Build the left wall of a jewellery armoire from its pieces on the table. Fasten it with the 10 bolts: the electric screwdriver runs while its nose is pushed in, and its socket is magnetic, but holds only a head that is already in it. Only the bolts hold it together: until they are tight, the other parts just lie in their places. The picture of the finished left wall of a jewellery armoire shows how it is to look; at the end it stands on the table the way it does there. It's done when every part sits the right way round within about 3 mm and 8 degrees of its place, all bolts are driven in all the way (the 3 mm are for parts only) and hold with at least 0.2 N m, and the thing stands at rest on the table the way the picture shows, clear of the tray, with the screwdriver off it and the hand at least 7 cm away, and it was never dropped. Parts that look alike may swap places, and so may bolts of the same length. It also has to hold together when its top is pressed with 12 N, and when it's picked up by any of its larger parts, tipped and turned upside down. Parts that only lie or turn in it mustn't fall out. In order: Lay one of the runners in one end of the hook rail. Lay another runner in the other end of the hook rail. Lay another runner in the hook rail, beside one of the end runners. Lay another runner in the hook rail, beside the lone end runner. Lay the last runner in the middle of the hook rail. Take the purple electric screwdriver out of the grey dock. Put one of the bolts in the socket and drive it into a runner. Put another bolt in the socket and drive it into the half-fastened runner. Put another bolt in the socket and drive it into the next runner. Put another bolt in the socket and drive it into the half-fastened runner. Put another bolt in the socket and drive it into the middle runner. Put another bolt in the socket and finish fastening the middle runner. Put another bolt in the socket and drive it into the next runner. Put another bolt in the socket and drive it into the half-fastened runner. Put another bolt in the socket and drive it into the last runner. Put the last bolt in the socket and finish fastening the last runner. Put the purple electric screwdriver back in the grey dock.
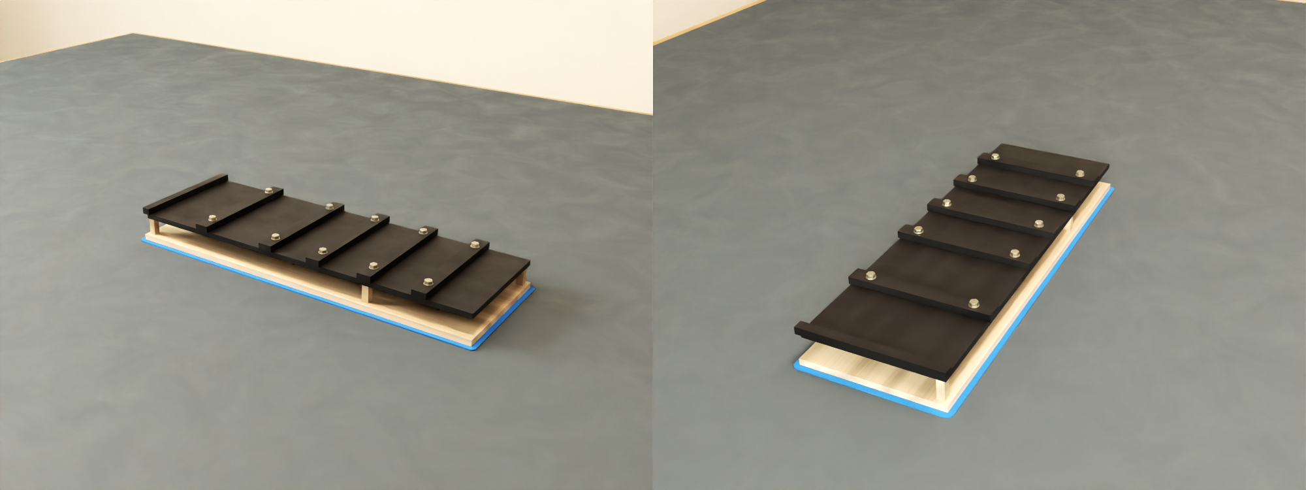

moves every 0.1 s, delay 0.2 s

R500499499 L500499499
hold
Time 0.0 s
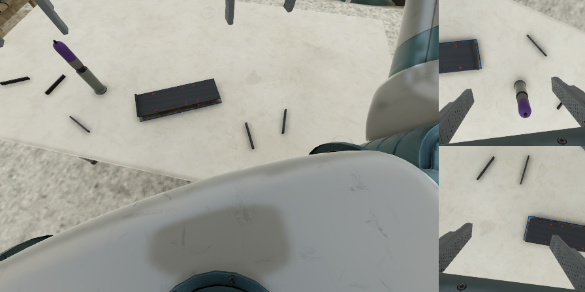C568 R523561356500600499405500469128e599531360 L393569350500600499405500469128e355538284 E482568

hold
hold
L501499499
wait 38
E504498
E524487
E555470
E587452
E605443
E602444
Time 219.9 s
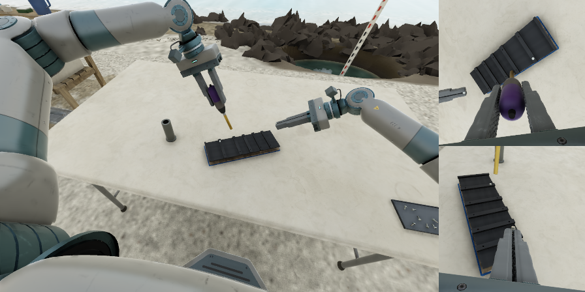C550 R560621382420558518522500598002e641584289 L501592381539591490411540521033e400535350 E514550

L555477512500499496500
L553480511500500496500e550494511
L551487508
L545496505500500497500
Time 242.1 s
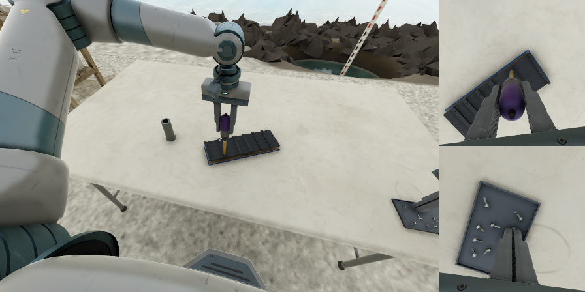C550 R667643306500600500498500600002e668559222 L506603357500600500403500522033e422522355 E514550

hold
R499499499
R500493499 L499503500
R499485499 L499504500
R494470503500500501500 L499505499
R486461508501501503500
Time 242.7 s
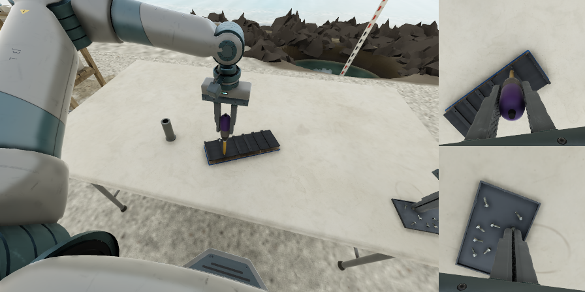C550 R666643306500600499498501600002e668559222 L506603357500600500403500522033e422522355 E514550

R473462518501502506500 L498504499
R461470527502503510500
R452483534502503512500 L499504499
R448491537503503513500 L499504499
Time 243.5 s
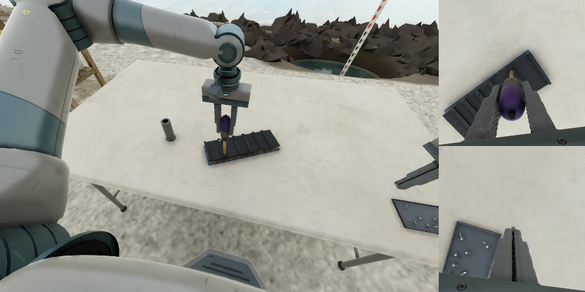C550 R646628320483598503503497600002e667560233 L506604357500600501402500522033e422523355 E514550

R445494537502504514500 L498504499
R447495538502503514500
R448496538503503514500
R448496539503503513500 L499503499
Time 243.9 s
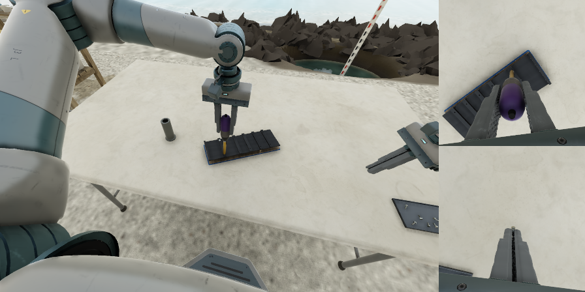C550 R627625333467594506508496600002e666562245 L506604357500600501403500522033e422522355 E514550

R447496539502503513500
R446495539502503514500e486513537
R445495538502503514500 L499504499
R445496537502504514500
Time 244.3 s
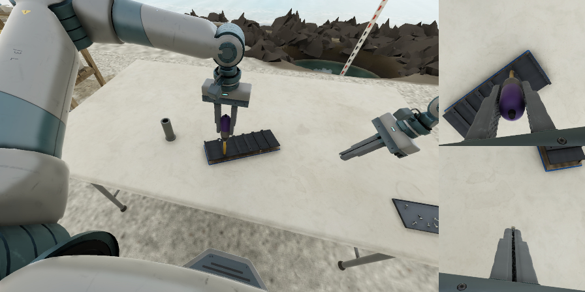C550 R609624347452587510512495599002e662567257 L506604357500600501402500522033e422523355 E514550

R444495537502503514500
R445494537501503514500 L500503499
R447493537501503514500
R450494536501503513500 L499504499
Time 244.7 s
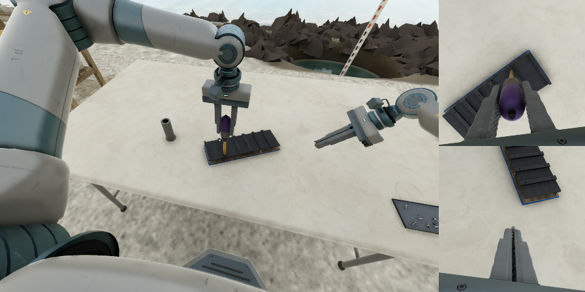C550 R590623360439578513516496599002e656572270 L506605357500600501403500522033e422523355 E514550

R454494534502503513500
R458495532501503512500
R465496527501502510500e479512525
R471498522501502508500
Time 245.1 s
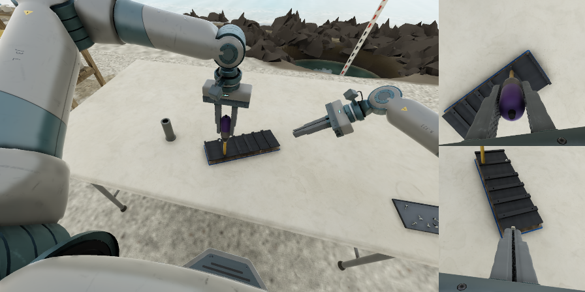C550 R573621373427567515520499598002e649578281 L506605357500600501402499522033e423523355 E514550

R479498515501501505500
R485498509
R491497505500500502500 L499504499
hold
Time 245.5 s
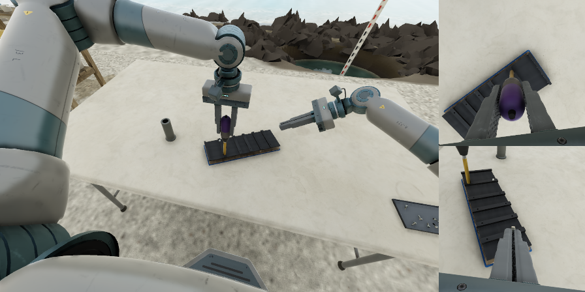C550 R562621381421559517522500598002e642582288 L506605357500600501403500522033e422523355 E514550

hold
hold
hold
hold
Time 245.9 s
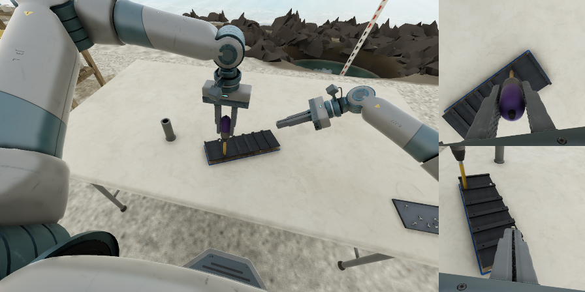C550 R560620382420557517522501598002e641583290 L506605357500600501402500522033e422523355 E514550

hold
hold
hold
hold
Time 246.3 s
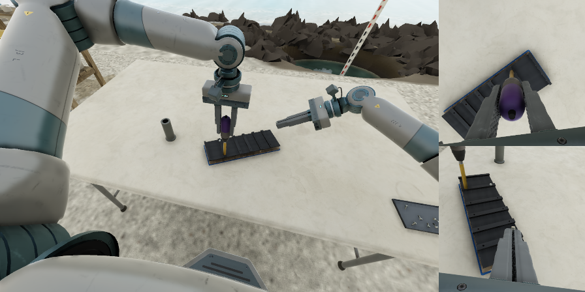C550 R560620382420557517522501598002e641583290 L506605357500600501402500522033e422523355 E514550

hold
hold
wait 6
L496501500500500498500
L493499501499500495500
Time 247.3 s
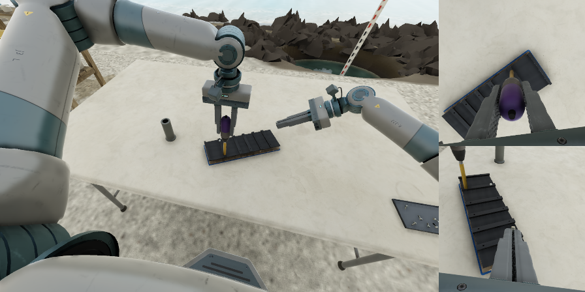C550 R560620382420557517522501598002e641583290 L506605357500600501402500522033e422523355 E514550

L488499503498500490500
L483501504497500485500
L479503505496500482500
L478504505496500480500e437529481
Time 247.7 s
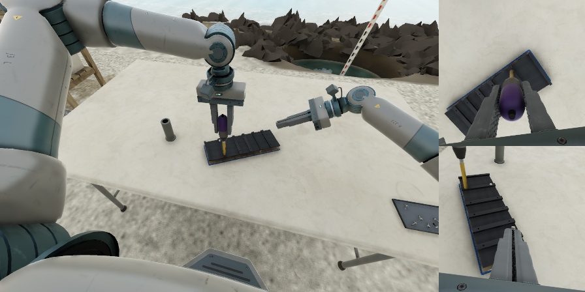C550 R560620382420557517522501598002e641583290 L504605357507600499403507522033e417525354 E514550

L478505505496500481500
L480504505497500482500
L487497503498500488500
L494487502
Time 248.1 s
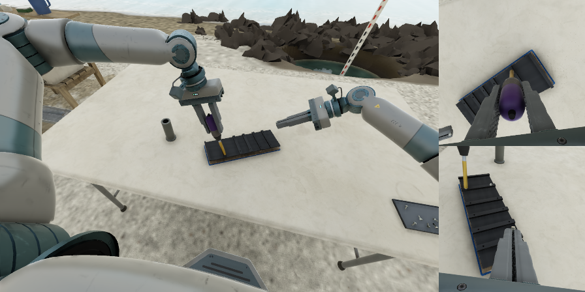C550 R560620382420557517522501598002e641583290 L497606359531595493408532521033e395534347 E514550

L504472503
L512462505
L525462514500500499500e524482511
L536469523499500498500
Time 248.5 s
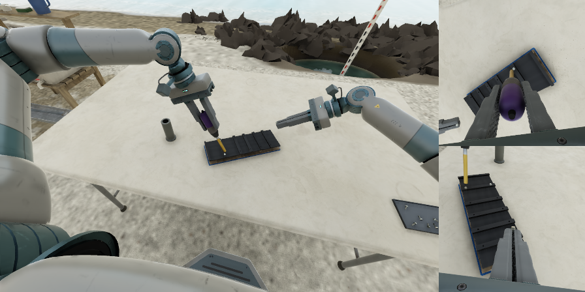C550 R560620382420558517522501598002e641583289 L495603360538592492410539521033e387537343 E514550

L546475529499500497500
L549478530500500497500
L550478530500500496500e548493519
L549477530
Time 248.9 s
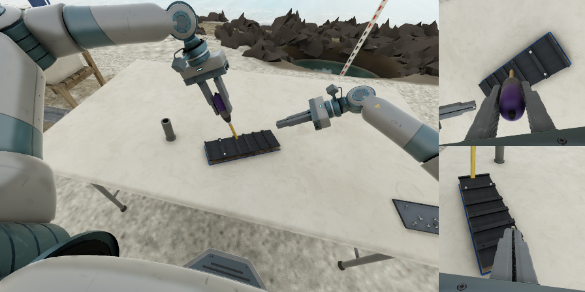C550 R560620382420558517522501598002e641583290 L505591367539592491411540521033e398532348 E514550

L548477530500499496500
L547479530
L546485528500499497500
L544492523500500497500
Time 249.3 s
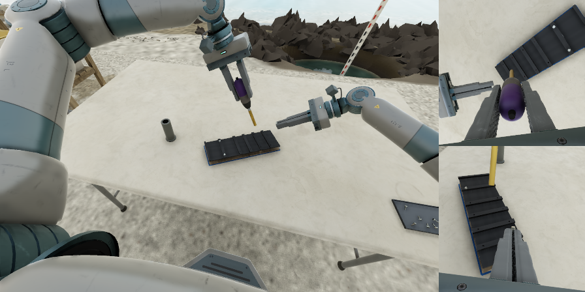C550 R560621382420557517522501598002e641583289 L524584379543590490412544520033e415529354 E514550

L536503514e537506507
L527511507
L516513502
L508511500
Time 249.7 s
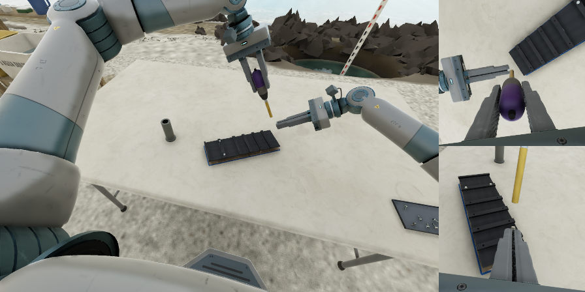C550 R560621382420557517522501598002e641583289 L539582387545589489414546520033e430530357 E514550

L503505499
hold
L499499499
L499499499500500499500
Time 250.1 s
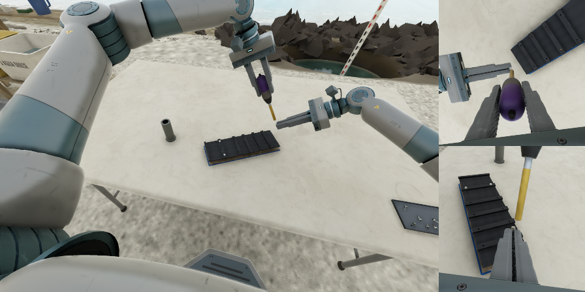C550 R560621382420557517522501598002e641583289 L543586387545589490414546520033e435532358 E514550

hold
hold
hold
hold
hold
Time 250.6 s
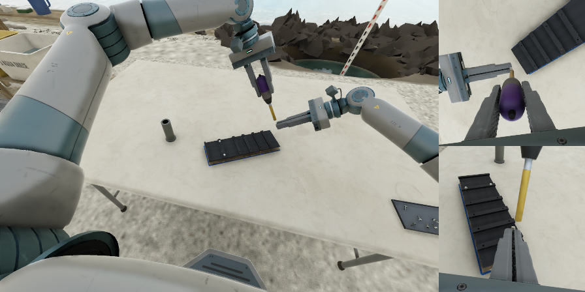C550 R560621382420557517522501598002e641583289 L543587388546588490414547520033e434533358 E514550

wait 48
R499499499501500500505
R498497501
R497496502
R496494503500501499500
R496494502
R496494501
